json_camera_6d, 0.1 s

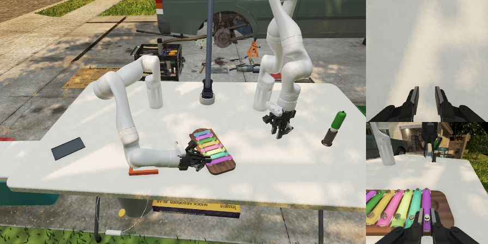R 103 167 968, 90 8 44, 32 57 -76, 11. L 438 47 1005, 3 78 62, -33 -58 74, 30. Camera 790, -3 -78 -62
{"right": {"position": [0.103, 0.167, 0.968], "rotation": [0.307, -0.820, -0.483, 0.319, 0.567, -0.760], "gripper": 0.011}, "left": {"position": [0.438, 0.047, 1.005], "rotation": [-0.945, 0.224, -0.237, -0.325, -0.583, 0.744], "gripper": 0.030}}

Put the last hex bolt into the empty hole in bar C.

{"right": {"position": [0.103, 0.168, 0.969], "rotation": [0.307, -0.820, -0.483, 0.319, 0.567, -0.759], "gripper": 0.007}, "left": {"position": [0.438, 0.047, 1.005], "rotation": [-0.945, 0.225, -0.237, -0.325, -0.583, 0.744], "gripper": 0.030}}
